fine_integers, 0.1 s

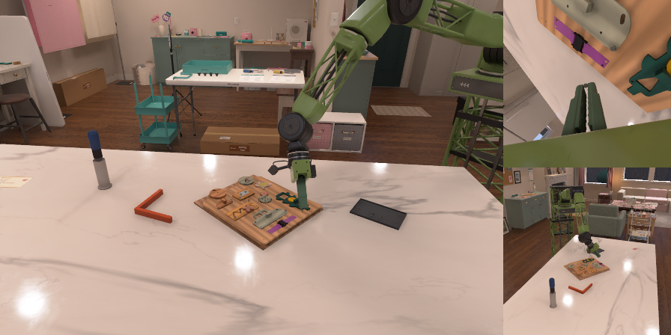R 1095 4 55, 26 54 -80, -48 -65 -59, 6. Base. Camera 1653 575 593, -49 -74 -45, -83 55 0
109456,445,5507,-23898,7469,-1282,601,0,0,0

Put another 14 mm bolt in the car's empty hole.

112602,-702,5587,-25986,4902,-2733,40,2,1,1
